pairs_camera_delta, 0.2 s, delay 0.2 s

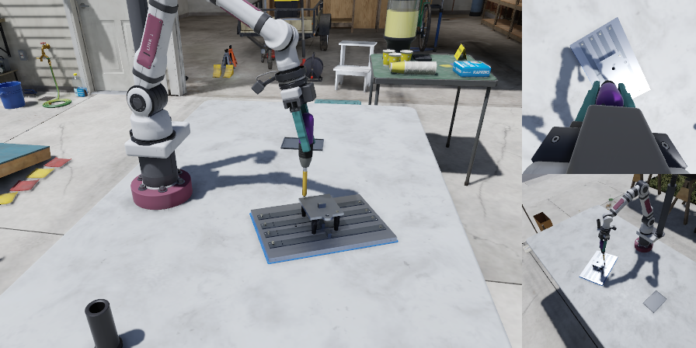R 110 -73 948, 27 89 36, -35 44 -83, 34. Camera 1355, -3 -89 -46

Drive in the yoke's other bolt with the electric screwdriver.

position x=+1 y=+3 z=+2 rotation rx=+0.0 ry=+0.0 rz=-0.1 grip=-10
